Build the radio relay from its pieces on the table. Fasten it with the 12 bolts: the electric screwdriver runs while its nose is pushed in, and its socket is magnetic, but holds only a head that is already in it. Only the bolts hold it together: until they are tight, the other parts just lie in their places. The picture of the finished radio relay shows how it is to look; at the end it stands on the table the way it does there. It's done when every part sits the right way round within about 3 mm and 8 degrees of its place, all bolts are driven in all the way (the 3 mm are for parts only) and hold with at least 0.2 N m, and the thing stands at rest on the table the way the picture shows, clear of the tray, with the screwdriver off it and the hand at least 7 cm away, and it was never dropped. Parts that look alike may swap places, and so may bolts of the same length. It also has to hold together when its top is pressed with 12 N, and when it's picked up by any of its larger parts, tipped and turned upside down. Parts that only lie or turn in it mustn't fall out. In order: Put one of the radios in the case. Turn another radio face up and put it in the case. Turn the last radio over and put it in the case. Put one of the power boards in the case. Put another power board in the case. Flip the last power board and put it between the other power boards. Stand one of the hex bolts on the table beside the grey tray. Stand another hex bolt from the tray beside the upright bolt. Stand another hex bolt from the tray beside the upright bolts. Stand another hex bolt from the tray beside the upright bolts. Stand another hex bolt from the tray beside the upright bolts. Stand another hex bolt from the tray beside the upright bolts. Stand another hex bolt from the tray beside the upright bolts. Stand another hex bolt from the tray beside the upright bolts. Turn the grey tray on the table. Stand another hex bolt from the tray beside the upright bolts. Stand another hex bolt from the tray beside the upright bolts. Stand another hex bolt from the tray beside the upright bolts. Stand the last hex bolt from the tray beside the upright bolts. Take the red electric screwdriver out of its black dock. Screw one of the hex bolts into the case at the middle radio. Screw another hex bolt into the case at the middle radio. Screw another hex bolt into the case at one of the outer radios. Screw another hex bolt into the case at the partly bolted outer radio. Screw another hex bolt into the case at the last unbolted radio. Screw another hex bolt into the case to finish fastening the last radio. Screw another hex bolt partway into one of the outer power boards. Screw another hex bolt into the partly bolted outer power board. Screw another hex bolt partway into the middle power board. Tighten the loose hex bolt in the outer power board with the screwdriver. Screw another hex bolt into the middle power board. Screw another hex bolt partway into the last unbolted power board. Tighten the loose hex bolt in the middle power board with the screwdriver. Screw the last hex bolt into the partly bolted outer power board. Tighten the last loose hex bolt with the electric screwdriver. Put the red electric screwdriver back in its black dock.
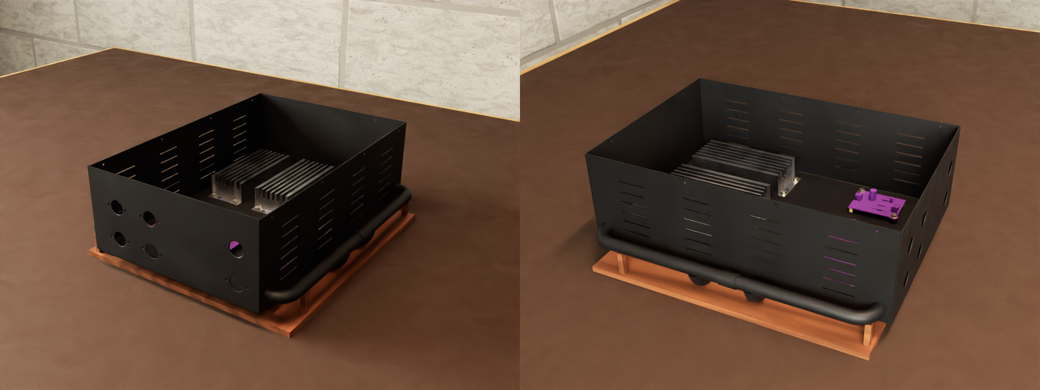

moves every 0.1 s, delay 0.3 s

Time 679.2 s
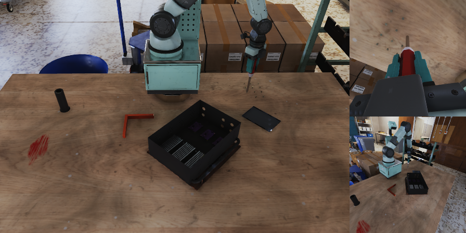C543 R595692538501600501426501433027e553563531

R500497500
hold
hold
hold
hold
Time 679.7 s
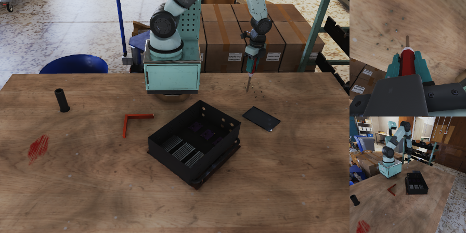C543 R595692538501600500426501433027e553563533

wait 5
R500499500
R500498499501500499500
hold
R499499499
hold
hold
hold
hold
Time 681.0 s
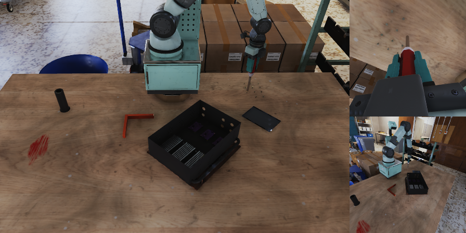C543 R595691537502600501426502433027e552562532

hold
hold
R500500499501500500500
R500500498502500500500
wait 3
R500499500
hold
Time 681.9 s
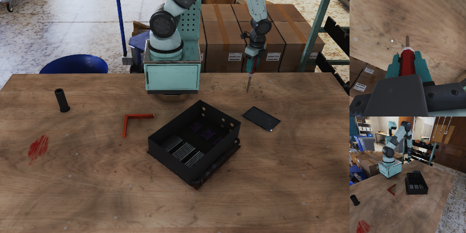C543 R595691537502600503426503433027e552563530

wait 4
R500500500
hold
R500500500
R500500500
hold
R500500500
R500500500
hold
R500500500
hold
R500501500
hold
hold
hold
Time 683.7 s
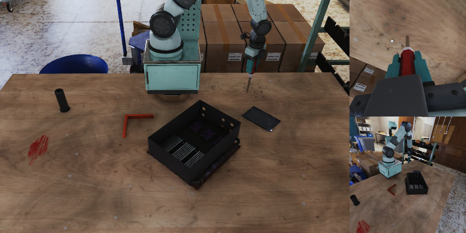C543 R595692537502600503426503433027e553563530

R500500500
hold
hold
R500500500
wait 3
Re501499507
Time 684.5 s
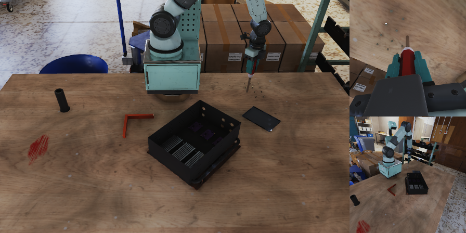C543 R595693537502600503426503433027e553563530

hold
hold
hold
hold
hold
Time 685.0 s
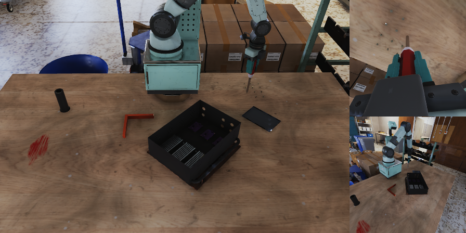C543 R595693537502600503426503433027e553563532

hold
R500500500
hold
hold
hold
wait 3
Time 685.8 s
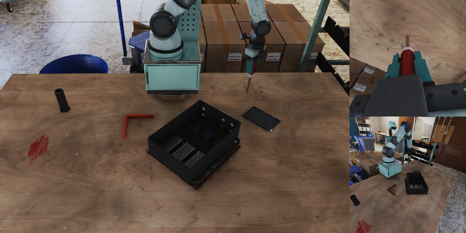C543 R595693537502600503426503433027e553563532

hold
hold
hold
hold
hold
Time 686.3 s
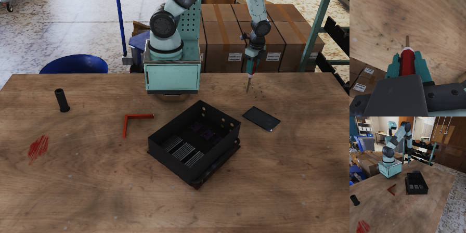C543 R595693537502600503426503433027e553563532

hold
hold
hold
hold
hold
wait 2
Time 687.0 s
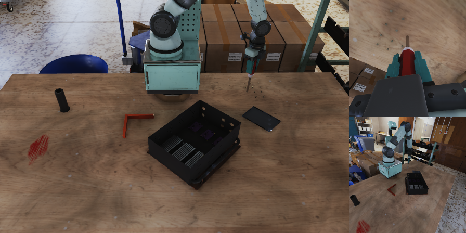C543 R595693537502600503426503433027e553563532

hold
hold
hold
hold
hold
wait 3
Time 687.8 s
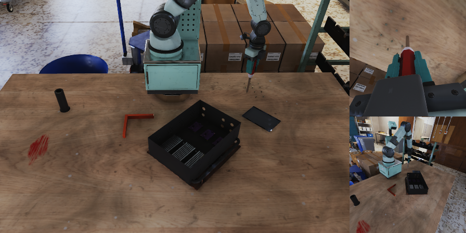C543 R595693537502600503426503433027e553563532

hold
hold
hold
hold
hold
